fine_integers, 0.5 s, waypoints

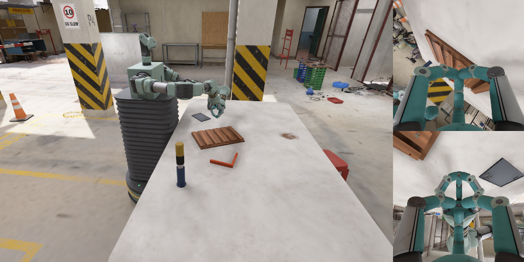R 530 -9 149, 18 54 -82, -69 66 29, 13, tips 0 -15 133, 13 7 133, -12 8 132. L 528 -12 74, -23 -71 -66, 21 63 -75, 0, tips 0 8 132, 7 -3 132, -7 -3 132. Base. Camera 585 -1430 702, -13 88 -47, 99 14 0
53042,-940,14941,-9555,25102,6517,1321,0,-1461,13290,1296,711,13271,-1231,753,13215,52778,-1229,7395,-4300,-27221,12267,0,0,813,13191,705,-344,13159,-704,-317,13161,0,0,0

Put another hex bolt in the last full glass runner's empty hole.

52398,-2253,10361,-9555,25103,6529,1350,0,-1456,13297,1287,725,13248,-1277,733,13221,52782,-1235,7389,-4299,-27220,12266,0,0,682,13090,319,-164,12917,-318,-151,12934,3,-10,0
